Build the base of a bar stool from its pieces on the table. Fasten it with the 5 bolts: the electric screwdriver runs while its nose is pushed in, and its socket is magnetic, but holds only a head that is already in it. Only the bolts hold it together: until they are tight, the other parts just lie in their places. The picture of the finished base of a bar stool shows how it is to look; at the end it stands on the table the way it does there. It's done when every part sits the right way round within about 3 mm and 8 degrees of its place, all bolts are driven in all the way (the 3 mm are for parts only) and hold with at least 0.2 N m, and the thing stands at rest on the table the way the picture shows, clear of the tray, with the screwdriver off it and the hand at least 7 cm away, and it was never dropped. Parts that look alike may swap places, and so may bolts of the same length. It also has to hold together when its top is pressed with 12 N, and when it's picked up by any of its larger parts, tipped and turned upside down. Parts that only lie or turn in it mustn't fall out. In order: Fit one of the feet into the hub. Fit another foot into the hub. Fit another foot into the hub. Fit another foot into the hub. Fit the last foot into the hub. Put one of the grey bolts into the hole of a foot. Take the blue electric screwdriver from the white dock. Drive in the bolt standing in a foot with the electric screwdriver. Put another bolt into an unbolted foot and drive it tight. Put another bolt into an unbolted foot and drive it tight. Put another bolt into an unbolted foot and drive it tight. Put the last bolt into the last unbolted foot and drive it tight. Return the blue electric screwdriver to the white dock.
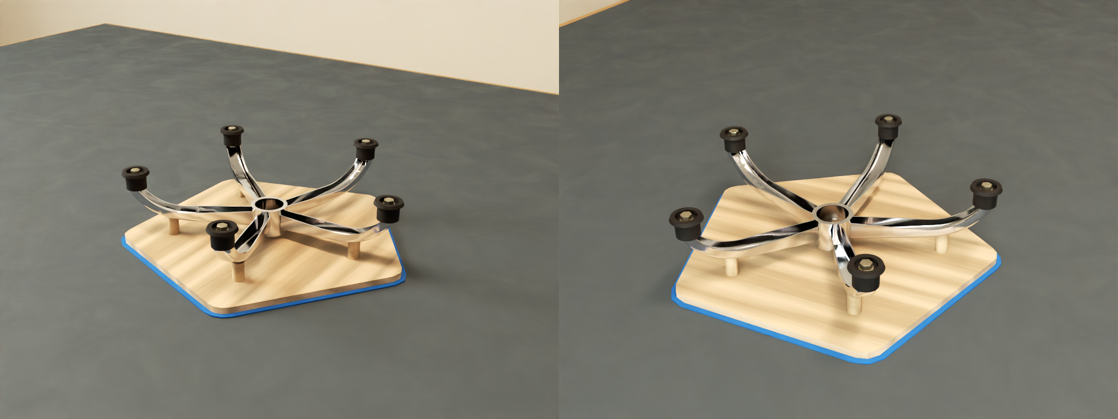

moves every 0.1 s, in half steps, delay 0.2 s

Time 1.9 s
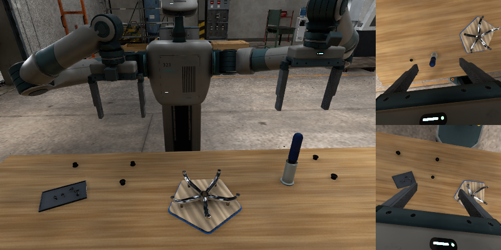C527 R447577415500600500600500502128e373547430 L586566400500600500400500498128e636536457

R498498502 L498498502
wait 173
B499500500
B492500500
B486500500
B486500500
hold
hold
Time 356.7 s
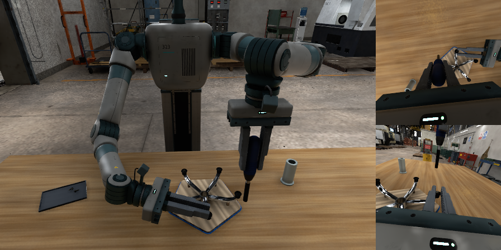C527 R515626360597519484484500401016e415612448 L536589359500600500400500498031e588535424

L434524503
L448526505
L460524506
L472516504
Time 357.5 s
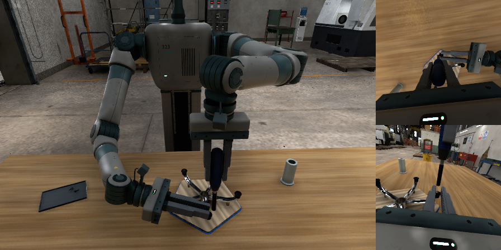C527 R515626360597519484484500401016e415612448 L518596359500600500400500498031e577538421

hold
hold
hold
hold
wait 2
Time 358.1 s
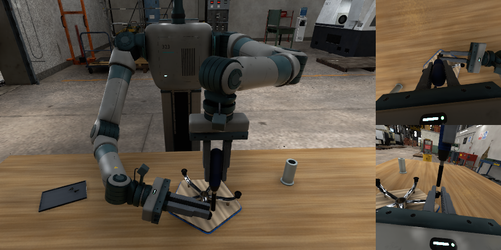C527 R515626360597519484484500401016e415612448 L518597359500600500400500498031e577538421

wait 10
L494498502
L484500502
L480504502
L482508502
L490512502
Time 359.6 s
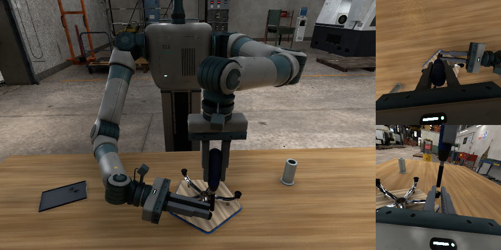C527 R515626360597519484484500401016e415612448 L516597359500600500400500498031e576538421

L496518502
L498522502
L500524502
L500522502
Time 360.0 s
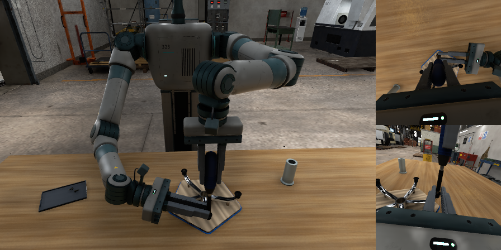C527 R515626360597519484484500401015e415612448 L515600359500600500400500498031e575540421

hold
L500512500
hold
L502512500
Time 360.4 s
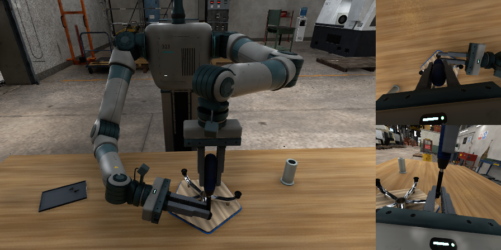C527 R515626360597519484484499401015e415612448 L515601360500600500400500498031e574541421

hold
L502512502
L502512502
L502510502
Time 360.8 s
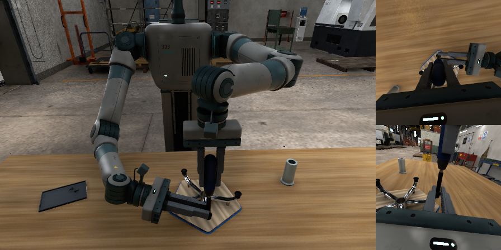C527 R515626360597519484484500401015e415612448 L515601360500600500400500498031e574541420

L502512502
hold
hold
L502512502
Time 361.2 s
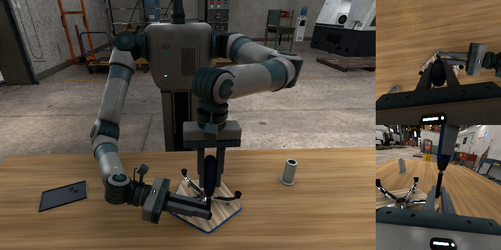C527 R515626360597519484484500401015e415612448 L515602360500600500400500498031e574541421

hold
hold
L502512500
hold
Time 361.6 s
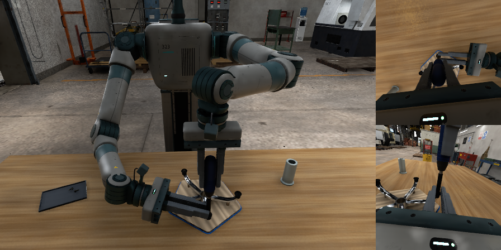C527 R515626360597519484484500401015e415612448 L515602360500600500400500498031e575541421

L502512502
L502514502
hold
hold
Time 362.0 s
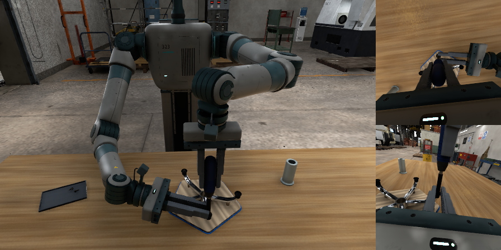C527 R515626360597519484484500401015e415612448 L515602360500600500400500498031e574541421

hold
hold
hold
L502514502
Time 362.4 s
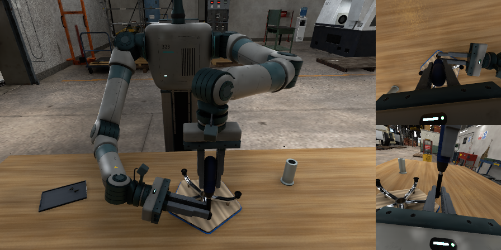C527 R515626360597519484484500401015e415612448 L515602360500600500400500497031e574541421

hold
hold
hold
hold
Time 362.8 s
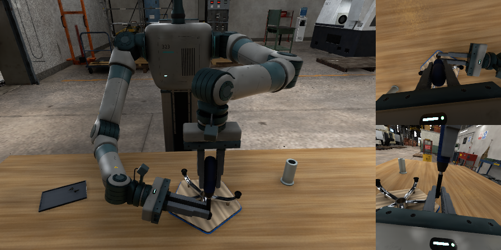C527 R515626360597519484484500401015e415612448 L515602360500600500400500498031e574542421

hold
hold
hold
hold
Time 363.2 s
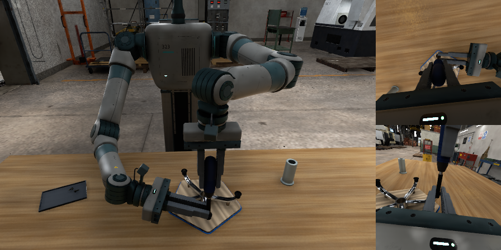C527 R515626360597519484484500401015e415612448 L515602360500600500400500498031e574542421

hold
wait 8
Le500490500
Re504500500
hold
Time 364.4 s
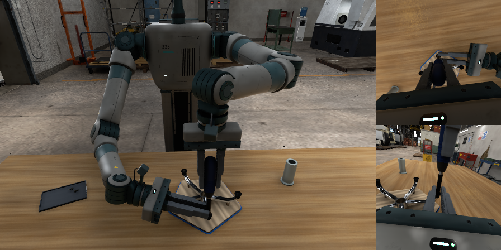C527 R515626360597519484484500401015e416611448 L515602360500600500400500498031e574541421

hold
hold
hold
hold
